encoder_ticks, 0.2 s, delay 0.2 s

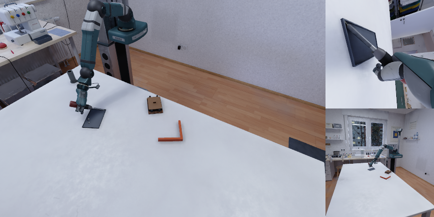R joints 79 65 81 -17 -44, 182 -703 28, -34 -42 -84, 70 -71 8, 0, tips 35 65 102, 21 40 65, 6 40 63. Torso joints 641. Base. Camera 942 -1101 780, -31 63 -71, 89 46 2
2949,2785,2972,1849,1553,0,35,65,102,21,40,65,6,40,63,641,0,0,2048

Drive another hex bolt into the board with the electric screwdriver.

2947,2779,2979,1846,1552,0,34,66,102,22,49,59,6,45,60,641,0,0,2048
